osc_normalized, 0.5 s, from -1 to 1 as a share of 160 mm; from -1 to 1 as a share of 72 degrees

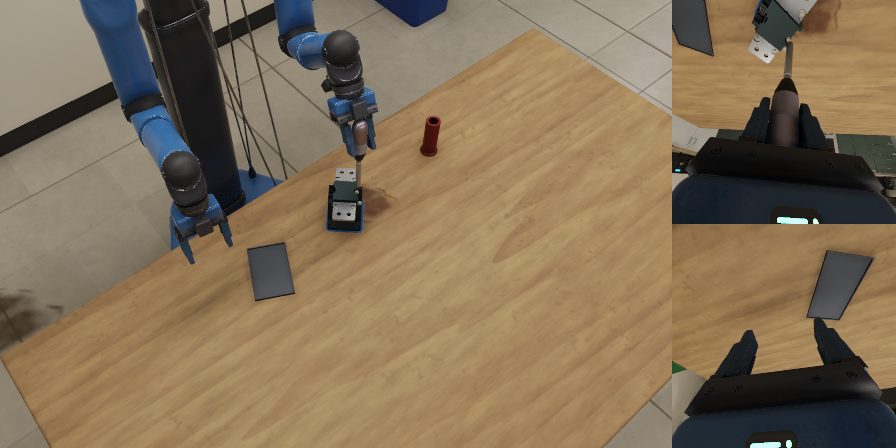R 443 -290 156, 20 -3 -98, 17 98 0, 80. L 503 96 263, 46 -11 -88, 26 97 1, 39. Base. Camera 1242 -577 1359, -45 37 -81, 64 77 -1

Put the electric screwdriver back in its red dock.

[0.000, 0.000, 0.000, 0.000, 0.000, 0.000, -0.70, -0.075, 0.533, 0.116, -0.004, -0.007, 0.163, 0.98, 0.000, 0.000, 0.000]
